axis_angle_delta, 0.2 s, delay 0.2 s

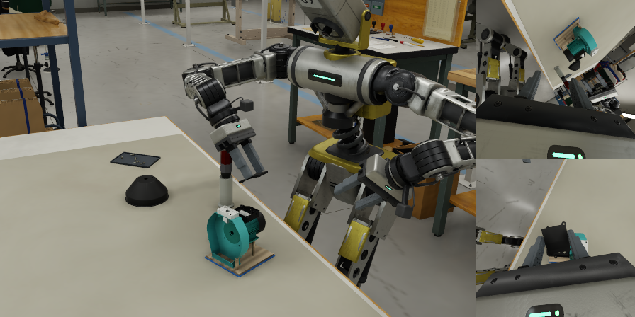R 478 98 225, -8 63 -77, 95 28 13, 46. L 392 314 208, 10 -76 -64, 66 -43 62, 56. Base. Camera 1278 920 724, -62 -68 -38, -74 67 1

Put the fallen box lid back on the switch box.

right position: 1.5 -0.4 -3.8; rotation: -0.86 0.13 -0.49 22.6; gripper: 4.0
left position: -0.9 2.2 -1.2; rotation: 0.96 -0.10 -0.25 6.2
base: 0.0 0.0 0.0
